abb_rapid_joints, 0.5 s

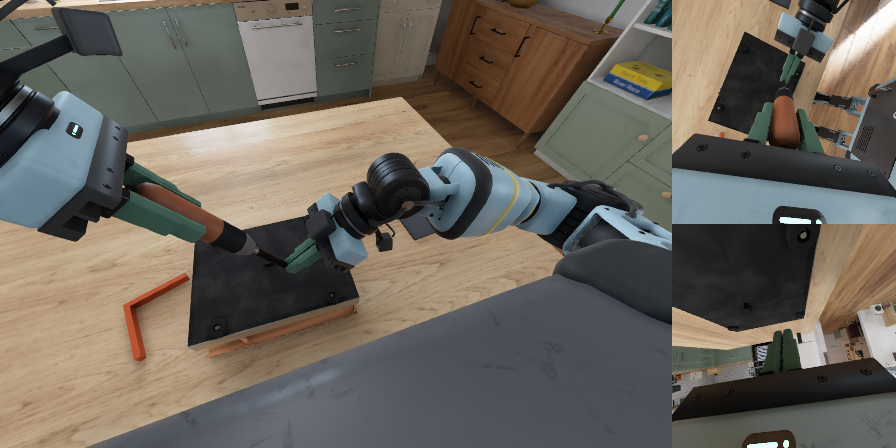R joints 82 44 -65 127 -97 55 -16, 386 -17 185, 1 77 -64, -100 1 -1, 1. L joints 113 39 -58 122 -73 89 6, 386 76 348, 1 -45 -89, -99 -15 7, 32. Torso joints 414. Base. Head -18 53. Camera 181 -23 552, 57 -19 -80, -32 -95 0
T_ROB_R: MoveAbsJ [82.4,43.7,-65.4,127.4,-96.8,55.0,-16.0], vmax, fine, tool0;
T_ROB_R: g_MoveTo 1.3;
T_ROB_L: MoveAbsJ [113.5,38.8,-58.3,121.8,-73.0,89.5,6.3], vmax, fine, tool0;
T_ROB_L: g_MoveTo 31.8;
Set_torso [413.9];
Set_base [0.0,0.0,0.0];
Set_head [-18.4,53.0];

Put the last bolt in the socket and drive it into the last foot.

T_ROB_R: MoveAbsJ [82.3,43.7,-65.1,127.5,-96.6,54.6,-16.2], vmax, fine, tool0;
T_ROB_R: g_MoveTo 0.0;
T_ROB_L: MoveAbsJ [113.9,39.2,-58.7,121.6,-72.3,89.0,13.9], vmax, fine, tool0;
T_ROB_L: g_MoveTo 0.0;
Set_base [0.0,0.1,0.0];
Set_head [-18.2,53.0];
